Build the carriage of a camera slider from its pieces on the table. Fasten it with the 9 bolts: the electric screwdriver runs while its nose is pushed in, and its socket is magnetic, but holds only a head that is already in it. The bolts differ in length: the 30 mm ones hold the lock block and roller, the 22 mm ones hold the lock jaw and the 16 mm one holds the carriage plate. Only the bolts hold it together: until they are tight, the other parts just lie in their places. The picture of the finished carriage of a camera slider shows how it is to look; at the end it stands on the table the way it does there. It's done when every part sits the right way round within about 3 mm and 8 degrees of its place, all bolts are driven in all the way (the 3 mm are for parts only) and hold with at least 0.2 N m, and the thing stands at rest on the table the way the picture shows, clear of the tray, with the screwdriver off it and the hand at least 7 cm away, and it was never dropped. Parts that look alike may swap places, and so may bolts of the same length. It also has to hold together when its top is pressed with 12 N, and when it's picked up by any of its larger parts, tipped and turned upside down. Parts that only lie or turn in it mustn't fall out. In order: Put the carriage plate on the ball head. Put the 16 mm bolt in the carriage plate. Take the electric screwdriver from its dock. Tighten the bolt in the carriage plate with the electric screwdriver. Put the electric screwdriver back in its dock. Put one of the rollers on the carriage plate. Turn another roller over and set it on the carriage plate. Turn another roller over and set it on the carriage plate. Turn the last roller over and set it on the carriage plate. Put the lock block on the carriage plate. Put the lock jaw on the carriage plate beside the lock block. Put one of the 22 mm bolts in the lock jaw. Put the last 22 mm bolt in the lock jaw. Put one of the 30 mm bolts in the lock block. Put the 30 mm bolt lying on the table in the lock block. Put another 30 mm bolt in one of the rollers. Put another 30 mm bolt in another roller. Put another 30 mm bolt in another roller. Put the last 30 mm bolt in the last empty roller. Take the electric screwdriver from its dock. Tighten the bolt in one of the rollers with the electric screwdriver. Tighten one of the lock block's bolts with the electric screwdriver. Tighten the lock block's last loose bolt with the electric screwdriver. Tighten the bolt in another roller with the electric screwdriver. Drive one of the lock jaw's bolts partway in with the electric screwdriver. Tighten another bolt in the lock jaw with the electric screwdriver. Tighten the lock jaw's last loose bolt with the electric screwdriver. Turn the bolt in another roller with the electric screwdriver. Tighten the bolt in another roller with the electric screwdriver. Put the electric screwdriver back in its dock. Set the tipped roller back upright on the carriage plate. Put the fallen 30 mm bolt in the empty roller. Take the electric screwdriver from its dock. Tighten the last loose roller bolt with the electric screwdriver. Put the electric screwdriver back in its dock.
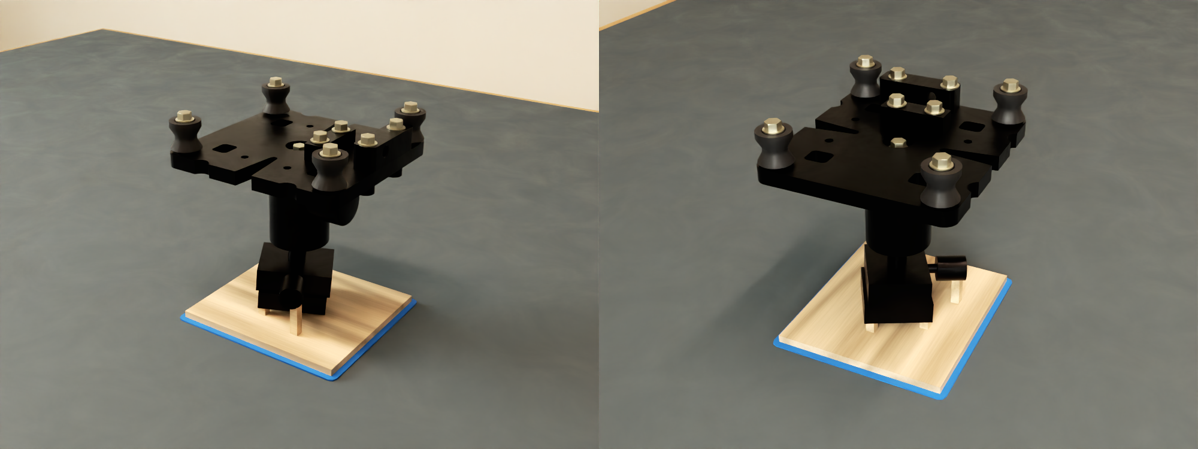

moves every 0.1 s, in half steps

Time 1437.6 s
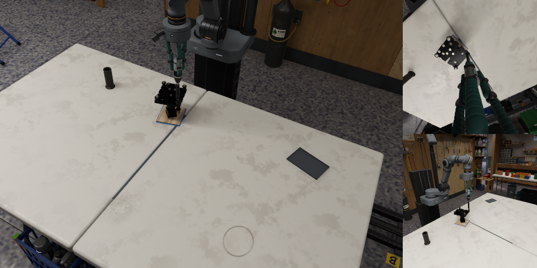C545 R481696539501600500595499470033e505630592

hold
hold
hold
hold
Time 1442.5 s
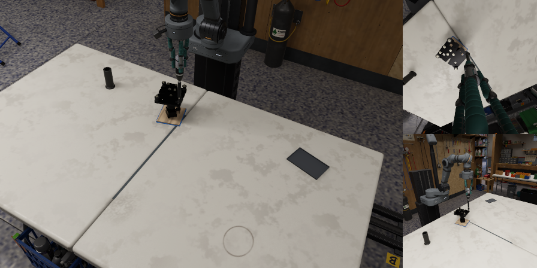C545 R484693540500600500595500470033e506629593

hold
R503498502
hold
hold
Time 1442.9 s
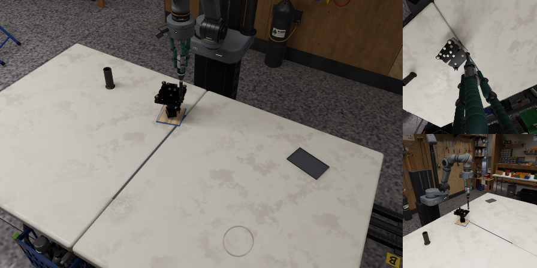C545 R484694541501600500595500470033e507629594

hold
R502498501
hold
hold
hold
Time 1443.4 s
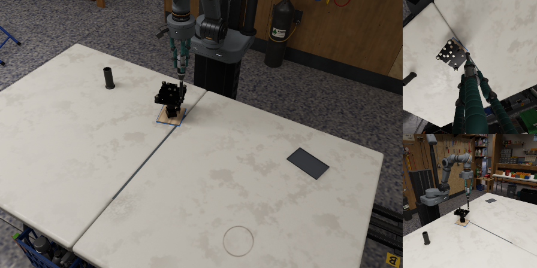C545 R485693541500600500595500470033e507628594

hold
hold
R495500497
R485500493
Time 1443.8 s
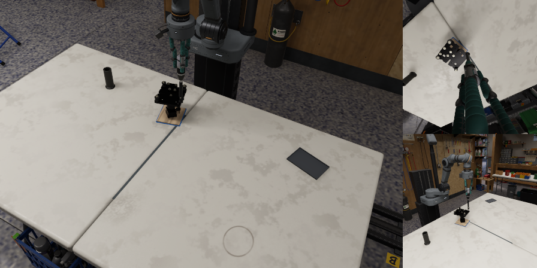C545 R484694541500600500595500470033e507629594

R482500491
R482502491
R490502494
R495502497
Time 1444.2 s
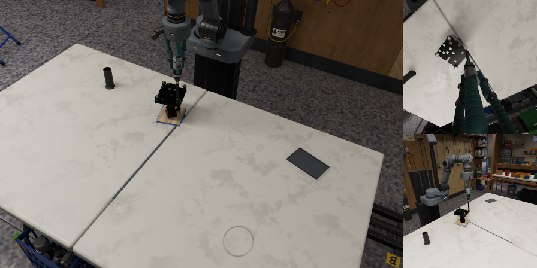C545 R481694539501600500595500470033e504630591

R500506500
R500510500
R500512500
R499512497
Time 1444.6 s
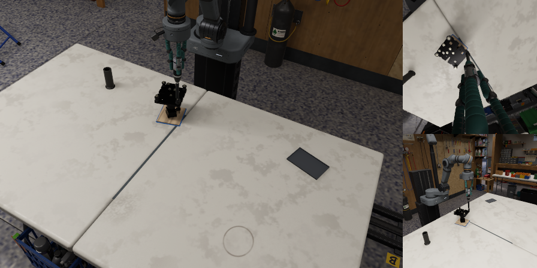C545 R481695539500600500595500470033e505630592

R499512497
hold
R500510500
hold
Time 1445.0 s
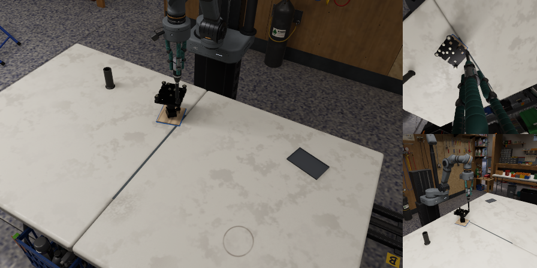C545 R481695539500600500595500470033e505630591

hold
hold
hold
hold
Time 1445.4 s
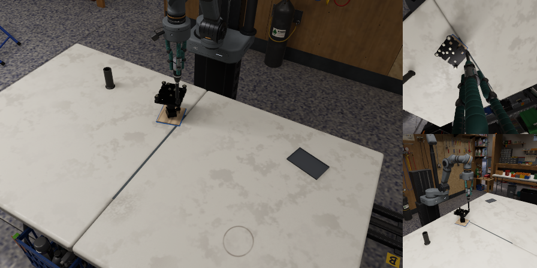C545 R481695539500600500595500470033e505630592

R501508498
R503508499
hold
hold
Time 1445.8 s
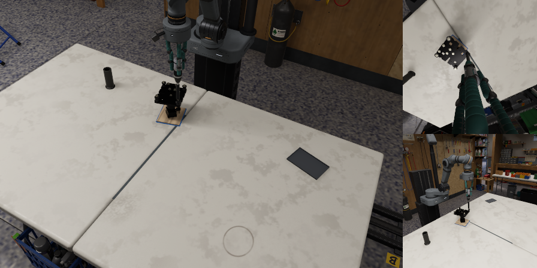C545 R481696539501600500595499470033e505630592

hold
hold
R498504499
R497506498
R498506496
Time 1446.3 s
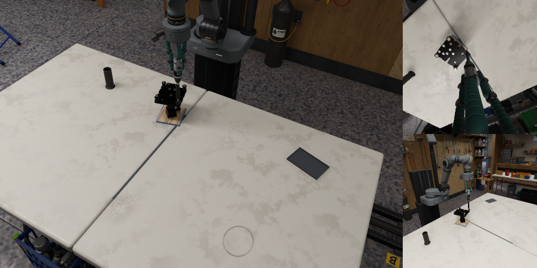C545 R481696539501600500595499470033e504630591

R500506496
hold
R502504497
R500504500
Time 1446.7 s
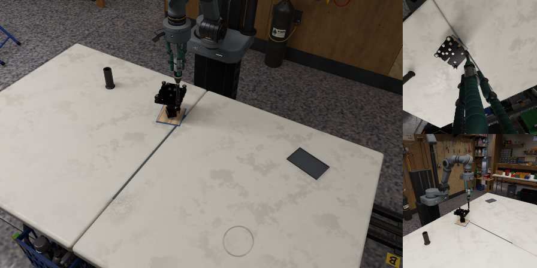C545 R481696539500600501595500470033e505630591

R500506500
R498506499
hold
hold
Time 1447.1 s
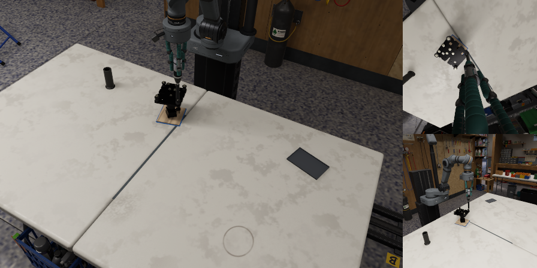C545 R481696539501600500595499470033e505630592

R501506498
hold
R498508499
hold
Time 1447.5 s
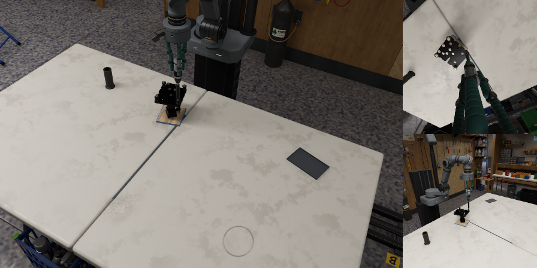C545 R481696539501600500595500470033e505630592

hold
hold
hold
hold
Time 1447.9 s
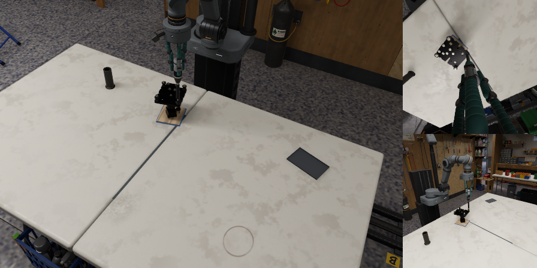C545 R481696539501600500595500470033e505630592

R499506497
hold
hold
hold
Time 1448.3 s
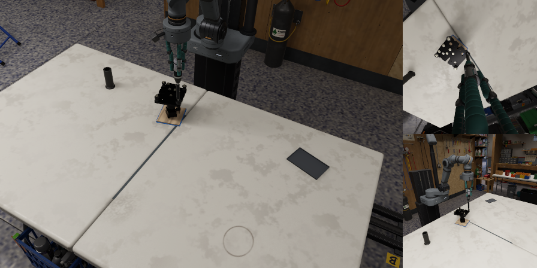C545 R481696539501600500595499470033e505630591

hold
hold
hold
hold
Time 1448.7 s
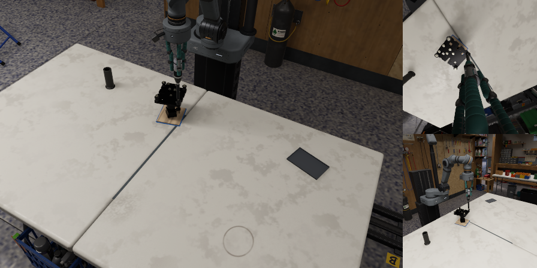C545 R481696539501600500595499470033e505630591

R499508497
hold
R500506500
hold
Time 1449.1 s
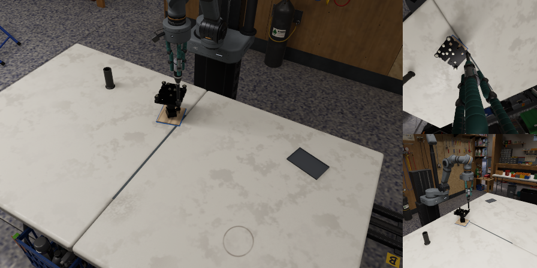C545 R481696539501600500595499470033e505630591

hold
hold
hold
hold
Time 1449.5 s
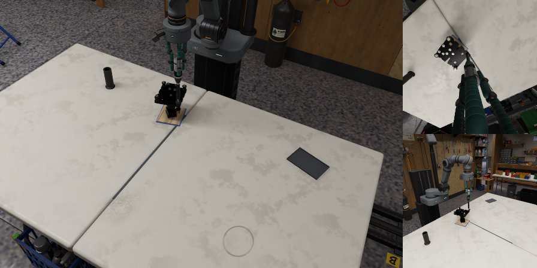C545 R481696539501600500595499470033e505630592

hold
hold
R501508498
hold
